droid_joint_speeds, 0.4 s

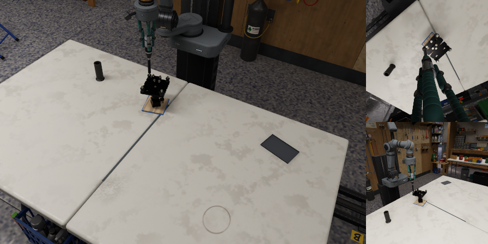R joints 29 -39 0 95 -32 104 150, 460 -26 313, 0 0 -100, -14 99 0, 32. Torso joints 686. Base. Camera 1547 648 1098, -65 -29 -71, -44 90 4

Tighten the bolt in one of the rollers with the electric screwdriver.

[0.00, 0.00, 0.00, 0.08, 0.05, -0.11, 0.05, 1.00, 0.000, 0.000, 0.000, 0.000]
